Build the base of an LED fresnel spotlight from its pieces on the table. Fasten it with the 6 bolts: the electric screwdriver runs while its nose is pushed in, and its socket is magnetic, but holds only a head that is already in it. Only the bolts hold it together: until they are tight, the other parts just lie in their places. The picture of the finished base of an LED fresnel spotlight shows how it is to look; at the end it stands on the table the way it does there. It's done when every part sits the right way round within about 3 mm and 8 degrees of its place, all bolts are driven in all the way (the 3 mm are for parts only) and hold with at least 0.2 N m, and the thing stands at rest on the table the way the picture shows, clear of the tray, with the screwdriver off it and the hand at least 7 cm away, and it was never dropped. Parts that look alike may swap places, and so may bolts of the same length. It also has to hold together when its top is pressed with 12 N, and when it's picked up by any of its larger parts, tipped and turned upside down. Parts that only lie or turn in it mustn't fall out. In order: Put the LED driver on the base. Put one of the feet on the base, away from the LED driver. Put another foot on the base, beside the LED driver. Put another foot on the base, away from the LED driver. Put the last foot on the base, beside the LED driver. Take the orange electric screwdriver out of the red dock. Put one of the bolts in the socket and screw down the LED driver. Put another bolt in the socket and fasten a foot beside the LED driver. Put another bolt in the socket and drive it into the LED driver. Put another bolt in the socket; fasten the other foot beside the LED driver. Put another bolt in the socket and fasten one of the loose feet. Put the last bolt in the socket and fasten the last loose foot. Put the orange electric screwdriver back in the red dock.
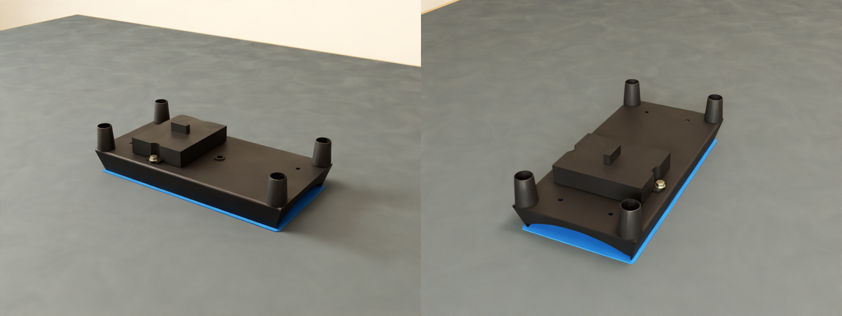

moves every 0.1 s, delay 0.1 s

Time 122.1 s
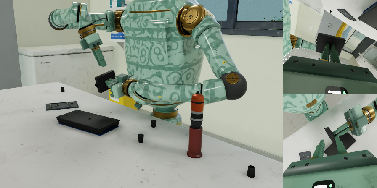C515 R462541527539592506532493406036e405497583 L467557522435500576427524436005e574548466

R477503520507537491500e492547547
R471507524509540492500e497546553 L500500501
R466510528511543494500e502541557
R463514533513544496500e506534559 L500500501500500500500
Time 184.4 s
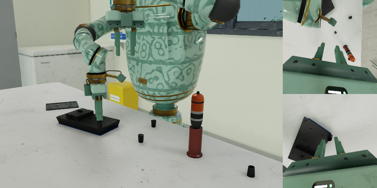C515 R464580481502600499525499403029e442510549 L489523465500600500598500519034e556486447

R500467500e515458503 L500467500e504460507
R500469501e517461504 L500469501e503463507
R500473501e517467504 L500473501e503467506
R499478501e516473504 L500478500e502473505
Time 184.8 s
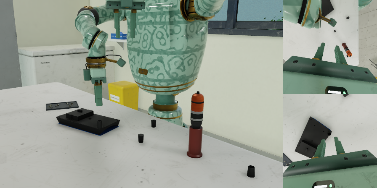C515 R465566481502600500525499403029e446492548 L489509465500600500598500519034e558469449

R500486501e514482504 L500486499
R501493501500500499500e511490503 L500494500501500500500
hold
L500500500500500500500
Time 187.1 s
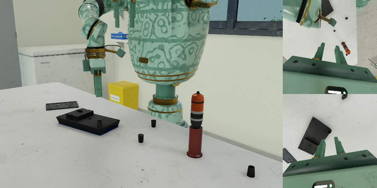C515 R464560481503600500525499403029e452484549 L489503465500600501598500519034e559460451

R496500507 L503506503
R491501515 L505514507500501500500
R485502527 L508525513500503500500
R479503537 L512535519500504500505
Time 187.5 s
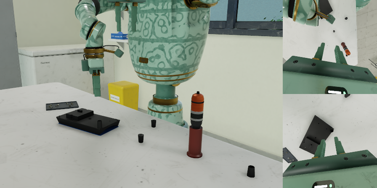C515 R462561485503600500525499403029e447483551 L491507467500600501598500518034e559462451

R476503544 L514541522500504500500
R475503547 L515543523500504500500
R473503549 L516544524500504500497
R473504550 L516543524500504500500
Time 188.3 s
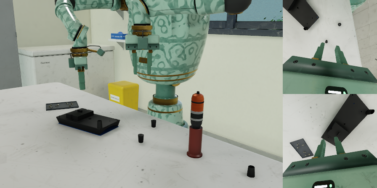C515 R441564524503600499525498403029e414477582 L503545485501600500600499505036e566482451

R473505546 L515545524500505500500
R475504544 L514545523500505501500
R482503533 L514546520500504501500
R489502521 L513546518500504500500
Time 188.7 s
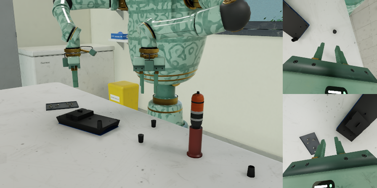C515 R430566543503600499525498403029e407476601 L510564495500600500600500498036e567494454

R494501510 L511544513500504500500
L508537509
L505526505500502501500
L503515502
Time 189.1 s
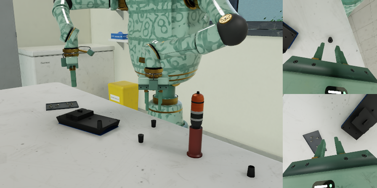C515 R428567547503600500525499403029e406475606 L514582500501600500600499494036e567504458

L501506501
hold
hold
hold
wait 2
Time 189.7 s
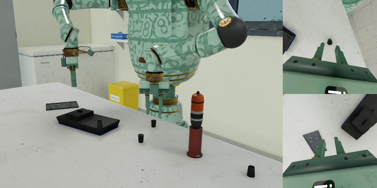C515 R428567547503600500525499403029e406475606 L514584501500600500600500493036e568506459

L500500500
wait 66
L500501500
L500504501
L500508502
L501511502
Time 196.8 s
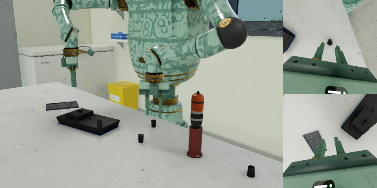C515 R428567547503600500525499403029e406475606 L514586501500600500600500493036e568507459

L501512501
L501512500
L501510499
L501508501
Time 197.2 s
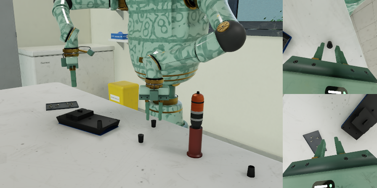C515 R428567547503600500525499403029e406475606 L514591501500600500600500493036e567509460

L500505501
L499503500
L500501500
hold
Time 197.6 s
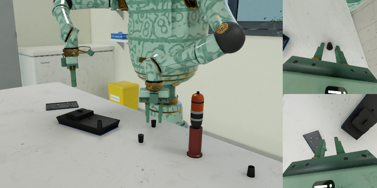C515 R428567547503600500525499403029e406475606 L514593501500600500600500493036e567510461

hold
L500500500500500500464
hold
hold
hold
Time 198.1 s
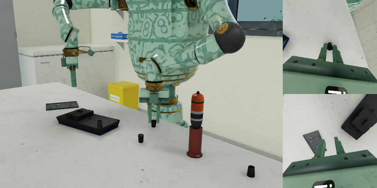C515 R428567547503600500525499403029e406475606 L514593501500600500600500493018e567510461

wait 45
R501500500499500500504 L500499501
R503498500498504498500 L500497501
R506495499496510495500 L499494500
R512492498492519489500 L498487501502497501500
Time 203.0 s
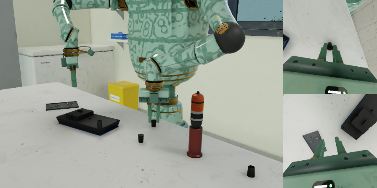C515 R428567547504600498523497403033e406476607 L514593501500600500600500493018e567510461

R518488497489528483500 L498480502505494503500
R522484497488533478500 L493473505512486507500
R523482497489535475500 L487467508519479511500
R523481497491535471500 L481463512526474513500
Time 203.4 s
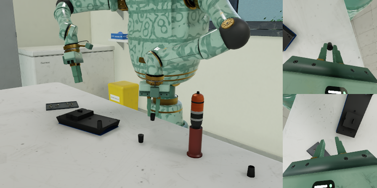C515 R435562546522595480485483403033e405481620 L513585502495600508600505503018e571506459

R522481497492533469500 L476462514530472512500
R521480498494531467500 L472461516534472510500
R520480499496529465500 L470460516536473508500
R521480498498526462500 L470460516538475506500
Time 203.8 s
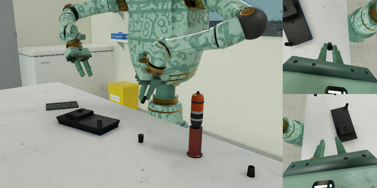C515 R444554544544577453435492425033e408488637 L503569509470586540588509546018e582499458

R522479498500524460500 L469460516539477504500
R521479497501521459500 L469461516541480502500
R520480496502518457500 L469462517543483501500
R520482493503514456500 L469465518544486499500
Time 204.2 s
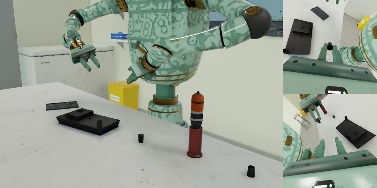C515 R452545544559547435419534452033e413495647 L490552516448554566568479570018e584500459

R520484490503510457500 L470469520543490498500e490543522
R518487487503507462500 L472476520537493498500e489548529
R517490486502505470500 L475483520530496499500e488545531
R513493488501503481500 L482491516519498500500e489533525
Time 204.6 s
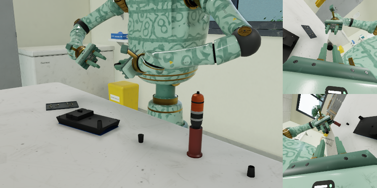C515 R460539540566512426447578466033e419507648 L477539524438512577557439555018e580516467

R509497491500501492500 L489497511508499500500
L495499506
R502500499
hold
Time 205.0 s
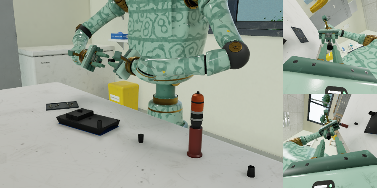C515 R464538536565501424461586468033e422512645 L472536529436499577555430544018e577525474

hold
hold
L500500500
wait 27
R501499498
R503499496
R506499495
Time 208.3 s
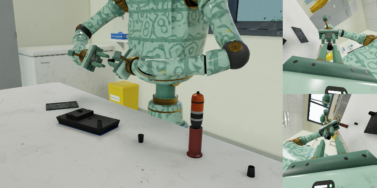C515 R464538536565501424461586468033e421512645 L472537529436499577555430545018e577525474

R509498493500500499500
R509498492
R509498491
R508498492
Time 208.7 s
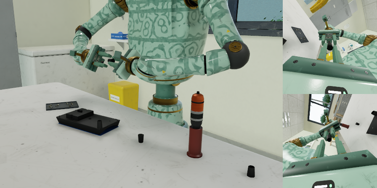C515 R467537533565500424462586468033e422514642 L472537529436499577555430545018e577525474

R507499494
R505499495
R503499497
hold
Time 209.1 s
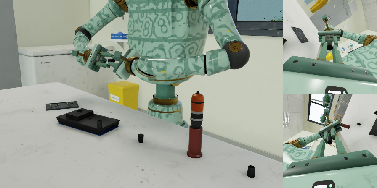C515 R470537530565500424462586467033e422516639 L472537529437499577555430545018e577525474

hold
R501500501500500500466
hold
R500499500
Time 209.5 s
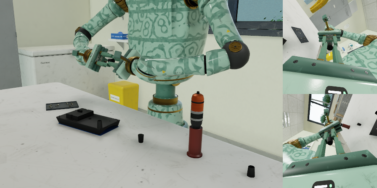C515 R470537529565501424461586468017e422516639 L472536529437499577555430545018e577525474

R500499500
hold
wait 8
L500500500500500500515
hold
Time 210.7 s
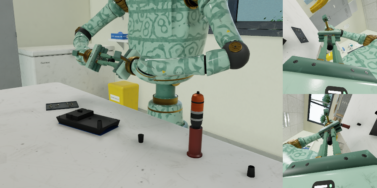C515 R470537529565501424461586468016e422516639 L472536529437499577555430545018e577525474

hold
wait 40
R499500502499499501500 L502499499e503502503
R497500504499498502500 L504499497
R493501507497494504500 L507500493e509502504
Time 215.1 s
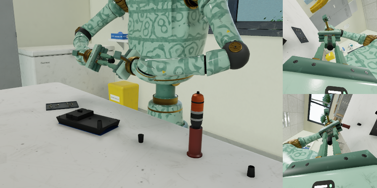C515 R470537529566501424461586467016e422516639 L472536529436499577555430545033e577525474

R490504510493487508500 L510500489499500500504e512501505
R487507511489481512500 L514503483493500500500
R485509510487478515500 L517507476485501500500
R483512507487477517500 L519513469475503499500
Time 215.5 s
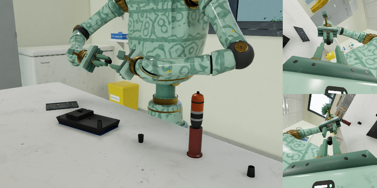C515 R466538533577502436459578452016e419513636 L476537524436502577555432548037e582524475

R482515504486477519500 L521520463465505499500
R481516502485478520500 L521526458459509498500
R481517501485481521500 L520529455458512497503
R481518500486484523500 L519532454458515496500
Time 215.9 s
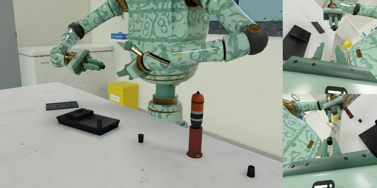C515 R458544536591514462461554426016e415510623 L485545509442538572560459569037e587510466

R481520499486486525500e492484481 L518533455459517495497
R481521497487489527500 L518534455461520493500
R480522495488492528500 L518536454462523490500
R480523494490495530500 L518537456465524488500
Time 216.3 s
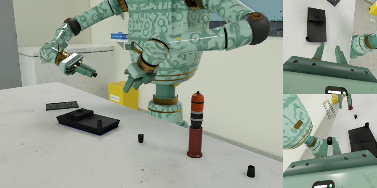C515 R450553535588541476464524410016e412504615 L493560489462578549576497565036e584503461

R479523494492497532500 L518538459467525486500
R479523495496498534500 L515538466471524485500
R480523495501500534500 L510535475477521486500
R480523496506502535500 L506528485484515490500
